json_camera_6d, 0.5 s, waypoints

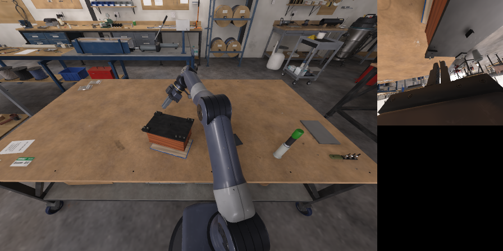R -142 -115 735, -64 69 35, 34 66 -67, 6. Base. Head 0 45. Camera 698, 0 -70 -71
{"arm": {"position": [-0.142, -0.115, 0.735], "rotation": [0.690, 0.313, 0.653, 0.340, 0.657, -0.673], "gripper": 0.006}, "base": [0.000, 0.000, 0.000], "head": [-0.001, 0.792]}

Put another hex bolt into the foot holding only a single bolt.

{"arm": {"position": [-0.168, -0.100, 0.768], "rotation": [0.619, 0.301, 0.725, 0.372, 0.701, -0.609], "gripper": 0.000}, "base": [0.000, 0.000, 0.000], "head": [0.000, 0.792]}
